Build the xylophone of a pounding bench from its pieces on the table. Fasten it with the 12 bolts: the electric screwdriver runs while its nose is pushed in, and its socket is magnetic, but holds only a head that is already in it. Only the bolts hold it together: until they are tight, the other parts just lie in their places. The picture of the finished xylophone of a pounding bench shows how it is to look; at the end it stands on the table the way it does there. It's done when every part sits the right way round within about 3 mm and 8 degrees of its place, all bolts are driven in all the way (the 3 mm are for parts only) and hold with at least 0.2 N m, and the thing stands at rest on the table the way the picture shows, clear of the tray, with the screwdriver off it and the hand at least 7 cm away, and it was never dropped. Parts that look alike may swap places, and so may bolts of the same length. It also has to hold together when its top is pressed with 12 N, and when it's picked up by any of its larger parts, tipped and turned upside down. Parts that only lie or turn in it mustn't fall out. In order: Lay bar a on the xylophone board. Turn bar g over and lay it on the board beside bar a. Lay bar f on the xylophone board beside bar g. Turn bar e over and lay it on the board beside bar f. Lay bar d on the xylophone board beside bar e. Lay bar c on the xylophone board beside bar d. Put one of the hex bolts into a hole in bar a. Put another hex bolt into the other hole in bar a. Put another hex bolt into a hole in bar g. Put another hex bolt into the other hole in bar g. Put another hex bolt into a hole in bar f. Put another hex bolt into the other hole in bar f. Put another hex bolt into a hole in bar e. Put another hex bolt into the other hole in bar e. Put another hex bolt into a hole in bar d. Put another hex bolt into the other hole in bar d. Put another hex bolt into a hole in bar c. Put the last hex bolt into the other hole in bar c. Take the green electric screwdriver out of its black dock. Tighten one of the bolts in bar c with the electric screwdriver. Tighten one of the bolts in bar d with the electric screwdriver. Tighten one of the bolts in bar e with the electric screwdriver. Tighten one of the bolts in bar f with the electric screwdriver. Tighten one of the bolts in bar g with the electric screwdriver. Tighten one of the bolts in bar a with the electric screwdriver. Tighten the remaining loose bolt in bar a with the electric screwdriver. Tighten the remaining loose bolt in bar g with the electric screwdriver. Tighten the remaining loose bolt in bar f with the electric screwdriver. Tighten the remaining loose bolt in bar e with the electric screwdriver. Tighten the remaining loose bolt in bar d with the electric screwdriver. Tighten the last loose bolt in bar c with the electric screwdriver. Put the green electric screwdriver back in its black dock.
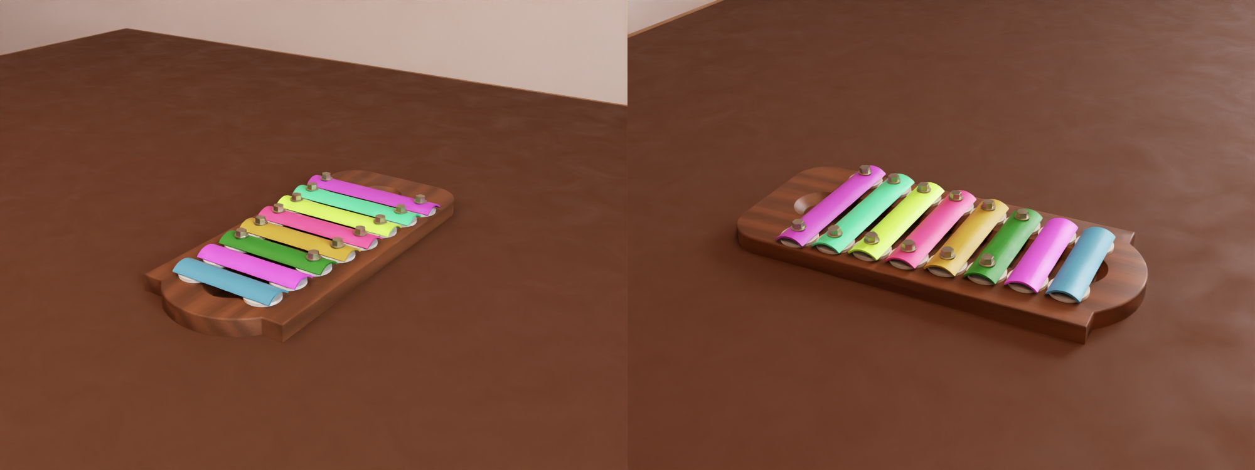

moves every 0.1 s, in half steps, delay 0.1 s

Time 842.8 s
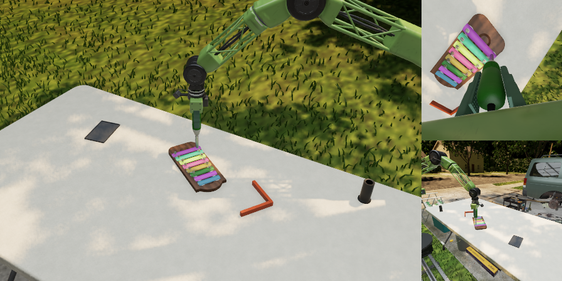C536 R487747619501600501501499600036e577611607

hold
R500494500
R501494498
R501492498
